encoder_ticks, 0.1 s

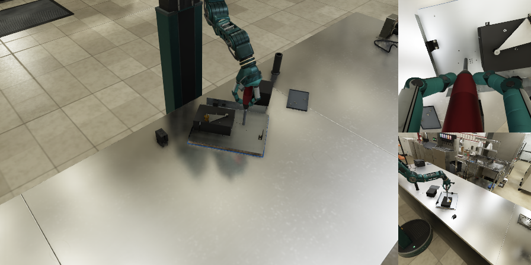R joints 26 23 76 15 -61 158, 541 -196 154, 2 2 -100, -99 12 -2, 28, tips 0 -23 152, 20 12 151, -19 11 152. Torso joints 801. Base. Camera 1154 -1002 932, -54 48 -69, 67 74 0
2348,2313,2913,2223,1354,3845,28,0,-23,152,20,12,151,-19,11,152,801,0,0,2048

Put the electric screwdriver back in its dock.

2348,2312,2923,2221,1345,3849,13,2,3,138,-15,-1,130,12,4,135,801,0,0,2048
